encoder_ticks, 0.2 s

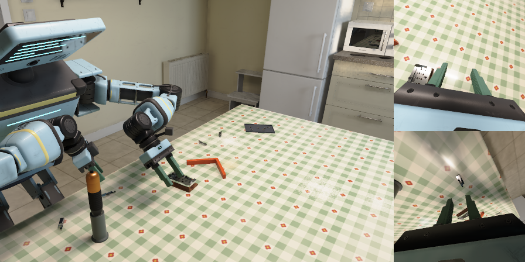R joints 121 13 -91 126 -112 71 -121, 350 85 864, 17 43 -89, -85 52 9, 30. L joints 109 51 -84 126 -141 86 83, 552 220 862, 67 8 -74, 12 -99 0, 56. Torso joints 328. Base. Camera 1113 -455 1429, -52 74 -41, 81 59 3
3419,2199,1014,3483,773,2853,673,30,3291,2628,1097,3485,448,3023,2989,56,328,0,0,2048

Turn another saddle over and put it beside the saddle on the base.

3422,2198,991,3486,762,2826,588,30,3291,2629,1098,3486,448,3023,2989,56,328,0,0,2048
